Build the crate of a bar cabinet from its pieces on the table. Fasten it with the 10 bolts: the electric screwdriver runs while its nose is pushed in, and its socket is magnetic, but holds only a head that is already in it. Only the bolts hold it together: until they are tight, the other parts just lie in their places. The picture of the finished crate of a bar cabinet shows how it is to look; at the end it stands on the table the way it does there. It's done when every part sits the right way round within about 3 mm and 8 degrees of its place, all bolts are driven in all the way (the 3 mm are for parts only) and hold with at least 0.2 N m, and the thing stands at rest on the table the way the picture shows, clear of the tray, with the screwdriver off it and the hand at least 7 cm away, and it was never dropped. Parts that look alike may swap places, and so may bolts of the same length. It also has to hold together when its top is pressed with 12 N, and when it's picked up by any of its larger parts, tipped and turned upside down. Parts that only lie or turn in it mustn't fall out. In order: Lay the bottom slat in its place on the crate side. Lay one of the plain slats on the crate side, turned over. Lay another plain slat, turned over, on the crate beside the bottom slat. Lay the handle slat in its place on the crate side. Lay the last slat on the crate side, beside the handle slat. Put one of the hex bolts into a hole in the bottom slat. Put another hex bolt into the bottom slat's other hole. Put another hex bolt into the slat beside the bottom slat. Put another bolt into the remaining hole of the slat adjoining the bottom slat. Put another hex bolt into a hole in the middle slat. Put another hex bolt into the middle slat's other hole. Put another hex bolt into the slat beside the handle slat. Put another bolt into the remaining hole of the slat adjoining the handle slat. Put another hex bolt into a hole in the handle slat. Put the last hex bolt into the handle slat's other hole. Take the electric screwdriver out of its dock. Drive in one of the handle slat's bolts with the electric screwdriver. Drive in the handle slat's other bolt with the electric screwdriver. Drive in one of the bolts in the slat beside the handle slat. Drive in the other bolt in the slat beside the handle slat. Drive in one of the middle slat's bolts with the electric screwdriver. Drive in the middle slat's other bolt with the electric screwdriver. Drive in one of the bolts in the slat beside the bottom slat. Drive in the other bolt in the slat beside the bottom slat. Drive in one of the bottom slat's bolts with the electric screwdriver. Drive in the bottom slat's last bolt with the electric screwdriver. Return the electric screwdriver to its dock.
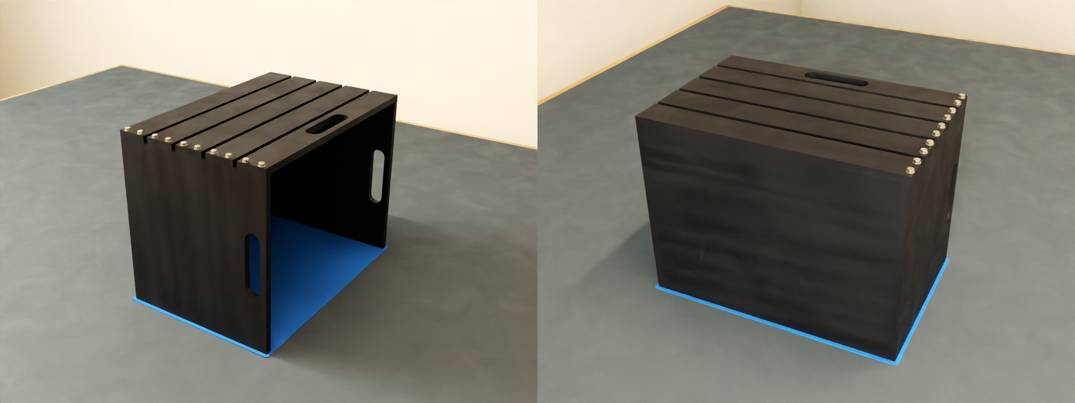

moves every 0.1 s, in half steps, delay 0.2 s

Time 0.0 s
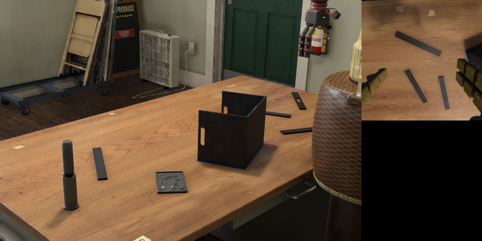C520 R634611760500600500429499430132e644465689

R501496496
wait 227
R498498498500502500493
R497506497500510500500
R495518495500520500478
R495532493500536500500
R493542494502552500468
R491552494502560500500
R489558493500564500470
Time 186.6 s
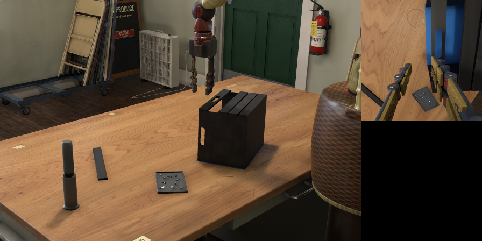C520 R519630701501600500592500461042e590493663

B500561500
B500559500
B500555500
B500549500
B500544500
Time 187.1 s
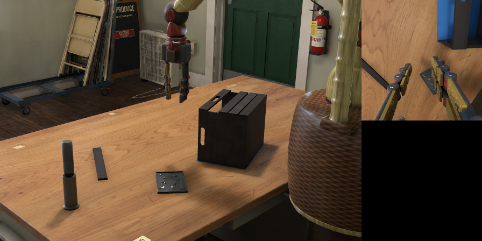C520 R496630679501600501592500461042e568493641

B500537500
B500529500
B500520500
B500512500
hold
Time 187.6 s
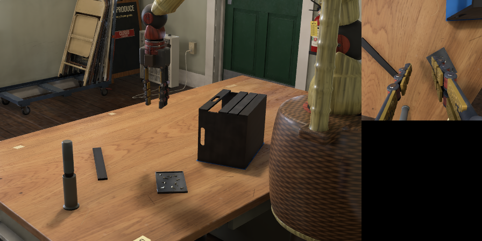C520 R480630663501600501592499461042e553493626

hold
hold
hold
hold
hold
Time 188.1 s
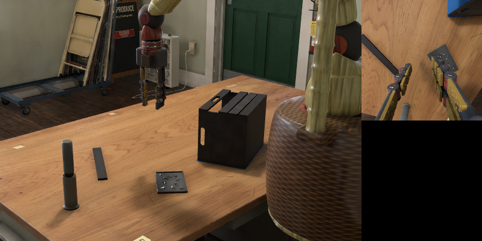C520 R478630662501600500592500461042e550493624

hold
hold
hold
hold
hold
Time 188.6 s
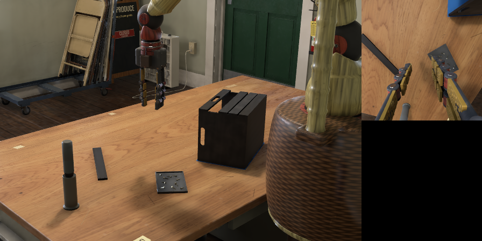C520 R478630661501600501592500461042e550493624

R502498498500502500500
R496502499500510500500
R488506499500522500504
R478514499500538500500
R470522495500552500508
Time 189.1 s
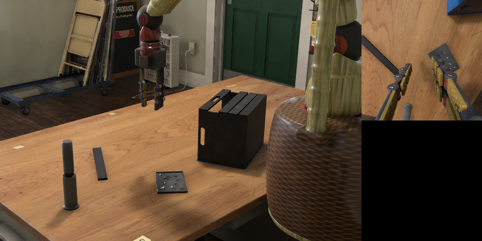C520 R477631661501600500590499456042e550493624

R467530492500562500500
R463528493502564502511
R462528495502564502500
R464528498502566502506
R463528500500566502500
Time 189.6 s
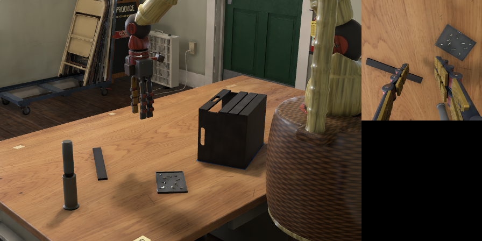C520 R466639660501600501552500414053e540502625

R462528497500564502500
R462530497500564502500
R461532499502566502500
R463532500502566502500
R464530498502564502500
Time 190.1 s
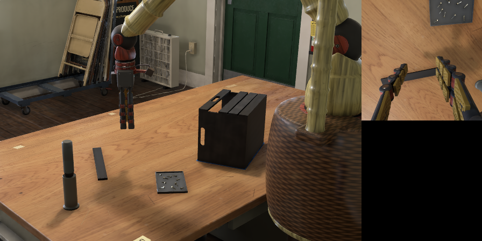C520 R457647660501600500499500400060e533510627

R464526498500564502500
R464526496500566502500
R464526496502566502500
R464528496502564502500
R464528496500564502500
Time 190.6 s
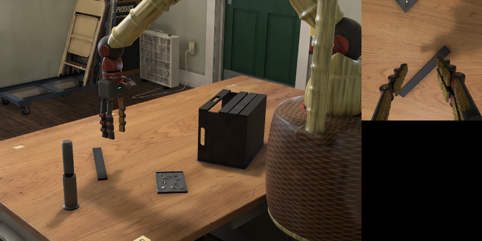C520 R446655659501600500442501419060e524521628

R464526496500564502500
R466526496502562502500
R468528495502556502500
R481528496500538502500
R492524498500520502500
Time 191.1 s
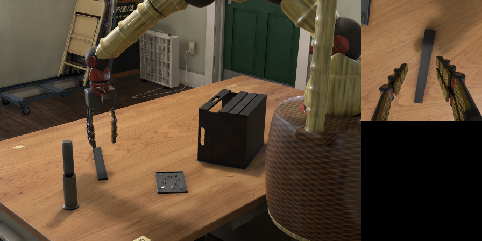C520 R435665658501600501405501469060e516536628

R500512500
R504500501502502502500
hold
R502494498500500502500
hold
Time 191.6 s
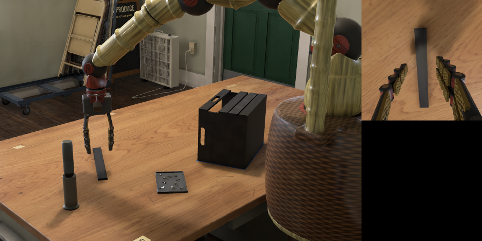C520 R433669658500600501402501478060e515539628

hold
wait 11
R504496501
hold
R504506499
R502520498500500500490
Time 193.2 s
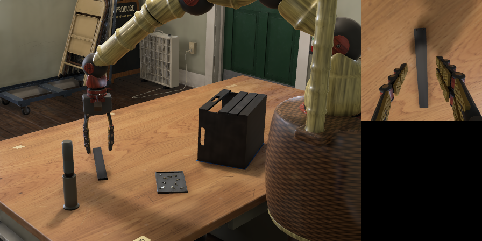C520 R433669658500600501403500478060e515539628

R503540497
R502552498500500500483
R505554497
R504548499
R505534497
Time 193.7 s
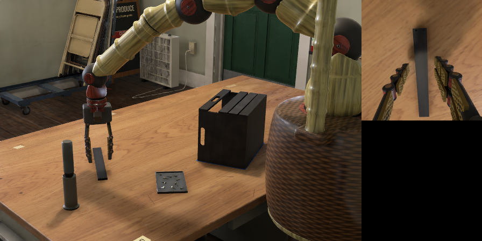C520 R433679658501600500403501478048e513545628

R505522497
R500508498
R502500500500498502500
hold
hold
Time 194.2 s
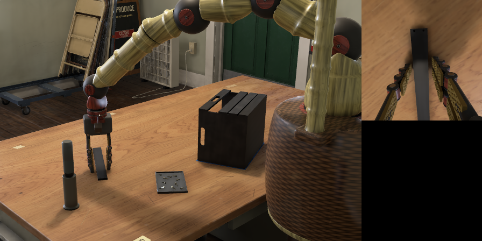C520 R433686657500600500403501478043e512552628

hold
hold
R502496498500500500477
hold
hold
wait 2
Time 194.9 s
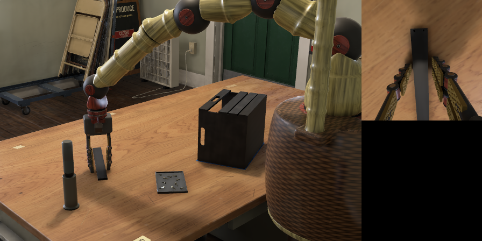C520 R433686657500600500403500477043e512552629

hold
hold
hold
hold
hold
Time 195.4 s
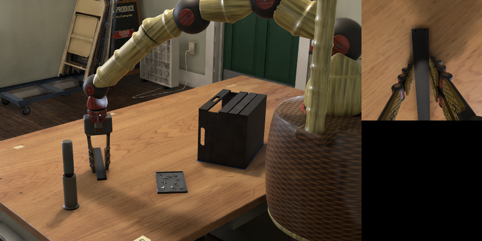C520 R433686657500600500403500477031e512552629

hold
hold
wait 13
R504494501
R502480500
R502460502
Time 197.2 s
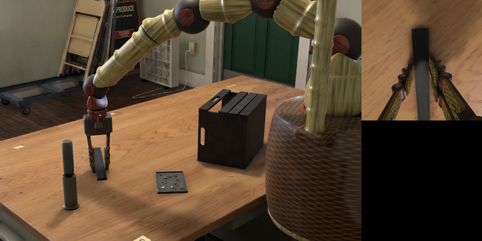C520 R433686657500600500403500477030e512552629

R514434509502486500500
R533418518500470500500
R545408521500460500500e529436509
R550406522500454498500
R554408525500450498500
